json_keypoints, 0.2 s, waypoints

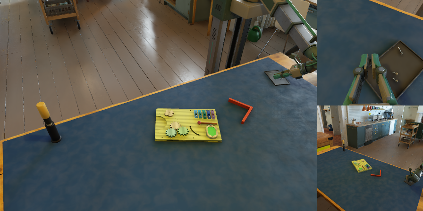R 597 -247 53, -67 -40 -62, -53 85 3, 6. Base. Camera 1315 -1388 872, -66 33 -67, 45 89 0
{"arm": {"points": [677.7, -198.9, 127.6, 604.2, -258.1, 52.3, 590.2, -235.7, 53.0]}, "base": [0.0, 0.0, 0.000]}

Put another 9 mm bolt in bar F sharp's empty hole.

{"arm": {"points": [675.3, -273.6, 144.2, 605.0, -319.4, 57.4, 593.5, -295.1, 58.0]}}
